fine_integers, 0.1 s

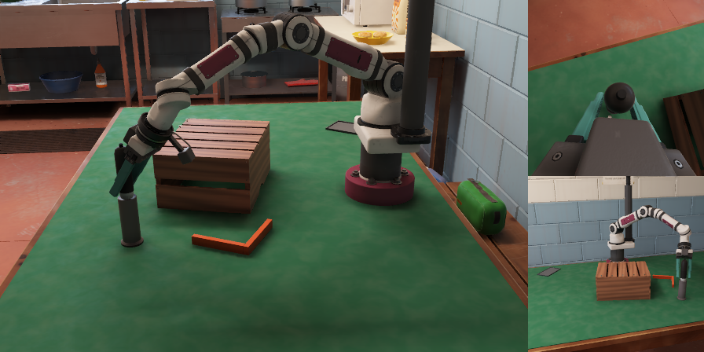R 585 218 893, 51 -23 -83, -42 -91 0, 46. Camera 329 1348 1376, -3 -92 -39, -100 4 -2
58533,21830,89340,28228,-6171,8621,4604

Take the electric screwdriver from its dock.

58900,21630,89192,28228,-6154,8710,4604
